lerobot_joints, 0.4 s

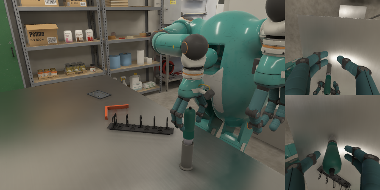R joints 101 -4 -65 55 79 -94 78, 409 205 940, 0 0 -100, 100 0 0, 62, tips 0 -40 146, 12 39 147, -12 39 146. L joints 69 93 -47 100 -80 97 26, 425 433 1041, 0 0 -100, 100 0 0, 22, tips 0 20 145, 12 -19 147, -12 -18 146. Torso joints 474. Base. Camera 839 630 1259, -48 -80 -36, -85 52 -2
{"right_j1.pos": 100.7, "right_j2.pos": -4.4, "right_j3.pos": -64.6, "right_j4.pos": 54.8, "right_j5.pos": 79.1, "right_j6.pos": -94.3, "right_j7.pos": 78.1, "right_grip.pos": 49, "right_thumb_x.pos": 0.0, "right_thumb_y.pos": -40.1, "right_thumb_z.pos": 145.5, "right_index_x.pos": 11.5, "right_index_y.pos": 38.8, "right_index_z.pos": 146.8, "right_middle_x.pos": -11.5, "right_middle_y.pos": 38.9, "right_middle_z.pos": 146.5, "left_j1.pos": 69.3, "left_j2.pos": 93.1, "left_j3.pos": -46.9, "left_j4.pos": 99.6, "left_j5.pos": -79.5, "left_j6.pos": 96.6, "left_j7.pos": 26.2, "left_grip.pos": 17, "left_thumb_x.pos": 0.0, "left_thumb_y.pos": 20.3, "left_thumb_z.pos": 145.0, "left_index_x.pos": 11.5, "left_index_y.pos": -18.8, "left_index_z.pos": 146.6, "left_middle_x.pos": -11.5, "left_middle_y.pos": -18.4, "left_middle_z.pos": 146.2, "t1.pos": 473.9, "forward.pos": 0.0, "left.pos": 0.0, "turn_left.pos": 0.0}

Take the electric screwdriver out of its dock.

{"right_j1.pos": 97.8, "right_j2.pos": -5.5, "right_j3.pos": -66.3, "right_j4.pos": 53.9, "right_j5.pos": 77.1, "right_j6.pos": -91.9, "right_j7.pos": 77.5, "right_grip.pos": 22, "right_thumb_x.pos": 0.0, "right_thumb_y.pos": -18.2, "right_thumb_z.pos": 141.4, "right_index_x.pos": 11.5, "right_index_y.pos": 21.9, "right_index_z.pos": 144.6, "right_middle_x.pos": -11.5, "right_middle_y.pos": 22.0, "right_middle_z.pos": 144.3, "left_j1.pos": 69.3, "left_j2.pos": 93.1, "left_j3.pos": -46.9, "left_j4.pos": 99.6, "left_j5.pos": -79.6, "left_j6.pos": 96.6, "left_j7.pos": 26.2, "left_grip.pos": 17, "left_thumb_x.pos": 0.0, "left_thumb_y.pos": 19.5, "left_thumb_z.pos": 145.0, "left_index_x.pos": 11.5, "left_index_y.pos": -18.6, "left_index_z.pos": 146.5, "left_middle_x.pos": -11.5, "left_middle_y.pos": -18.5, "left_middle_z.pos": 146.2, "t1.pos": 473.9, "forward.pos": 0.0, "left.pos": 0.0, "turn_left.pos": 0.0}
